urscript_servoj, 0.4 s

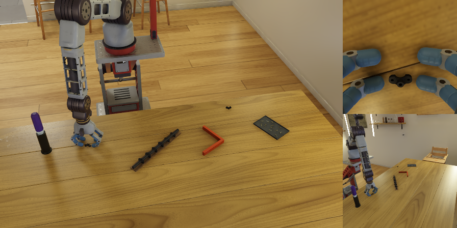R joints 26 62 110 -1 11 -98, 633 -210 -1, -4 2 -100, 30 96 0, 39, tips 18 -28 131, 18 27 131, -18 27 130, -18 -27 130. Torso joints 531. Base. Camera 1806 -79 1125, -75 17 -64, 21 98 1
servoj([0.4548, 1.0764, 1.9269, -0.0253, 0.1883, -1.7039])
rq_move(177)
set_thumb([0.018, -0.028, 0.131])
set_index([0.018, 0.027, 0.131])
set_middle([-0.018, 0.027, 0.130])
set_ring([-0.018, -0.027, 0.130])
set_torso([0.531])
set_base([0.000, 0.000, 0.0000])

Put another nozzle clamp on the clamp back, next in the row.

servoj([0.4539, 1.0708, 1.9352, -0.0237, 0.1868, -1.7041])
set_thumb([0.018, -0.027, 0.131])
set_middle([-0.018, 0.026, 0.131])
set_ring([-0.018, -0.028, 0.131])
